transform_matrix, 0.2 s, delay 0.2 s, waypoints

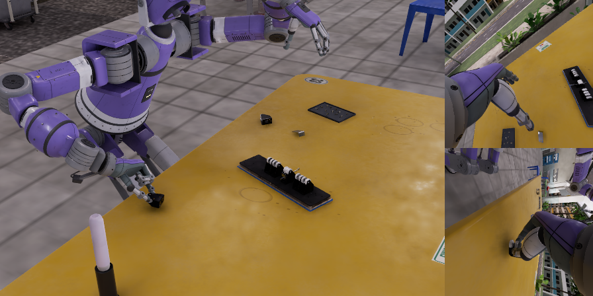R 356 -401 40, 70 6 -71, -11 99 -2, 5, tips 15 32 124, 16 59 126, 7 45 63, -10 43 56. L 571 108 342, 0 0 -100, -100 0 0, 96, tips 15 12 123, 21 -106 124, 4 -106 125, -13 -107 122. Base. Camera 1266 -1398 905, -49 73 -48, 84 54 -3
right matrix: -0.706 -0.108 0.700 0.356 -0.093 0.994 0.059 -0.401 -0.702 -0.023 -0.711 0.040; gripper: 0.005; thumb: 0.015 0.032 0.124; index: 0.016 0.059 0.126; middle: 0.007 0.045 0.063; ring: -0.010 0.043 0.056
left matrix: -0.002 -1.000 0.002 0.571 -1.000 0.002 -0.001 0.108 0.001 -0.002 -1.000 0.342; gripper: 0.096; thumb: 0.015 0.012 0.123; index: 0.021 -0.106 0.124; middle: 0.004 -0.106 0.125; ring: -0.013 -0.107 0.122
base: 0.000 0.000 0.000

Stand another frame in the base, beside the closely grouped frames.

right matrix: -0.618 -0.536 0.575 0.404 -0.527 0.825 0.204 -0.370 -0.584 -0.177 -0.793 0.051; gripper: 0.000; thumb: 0.016 0.039 0.122; index: 0.017 0.051 0.123; ring: -0.010 0.042 0.056
left matrix: -0.002 -1.000 0.002 0.572 -1.000 0.002 -0.001 0.108 0.001 -0.002 -1.000 0.341
